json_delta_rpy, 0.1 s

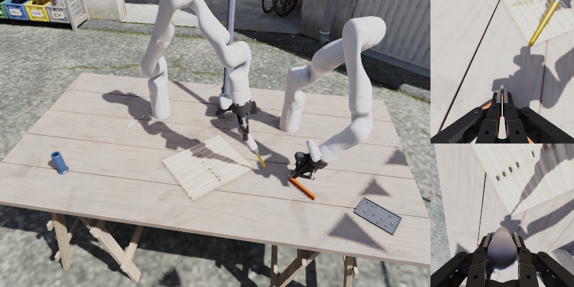R 399 125 226, 9 17 -98, -96 -23 -13, 35. L 428 346 63, 0 -55 -83, -94 -27 19, 2. Camera 1323 159 1017, -72 -12 -68, -16 99 0

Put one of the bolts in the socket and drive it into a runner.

{"right": {"grip": 0.30}, "left": {"position": {"x": -3.6, "y": -9.5, "z": -0.1}, "rotation": {"roll": -1.1, "pitch": -1.3, "yaw": -1.8}, "grip": 0.00}}
